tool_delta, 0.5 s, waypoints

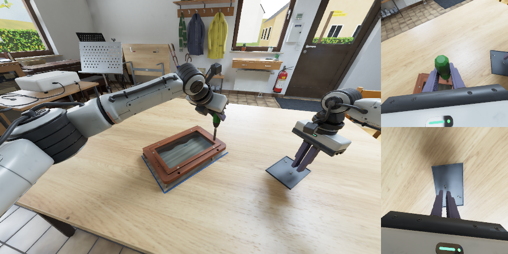R 401 399 342, 0 100 0, -28 0 96, 10. L 116 268 492, 45 70 55, 77 0 -64, 30. Base. Camera 438, 0 55 84, 100 0 0

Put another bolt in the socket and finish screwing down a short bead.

R507503509500500475500 L501500499500500500470 B500500500
